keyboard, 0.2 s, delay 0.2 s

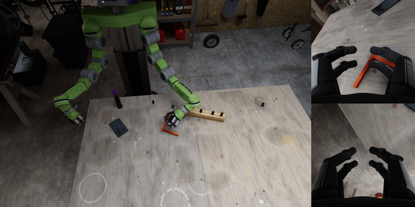R -642 1149 692, -1 100 0, 89 1 -46, 28, tips 18 -22 147, 18 22 147, -18 22 147, -18 -22 147. L 0 1186 674, -78 50 -37, -17 41 90, 26, tips 18 21 130, 18 -21 130, -18 -21 131, -18 21 130. Base. Camera 1286, -5 81 58, 100 7 0

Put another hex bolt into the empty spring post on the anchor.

L> a44 f5 k2 e11 l7
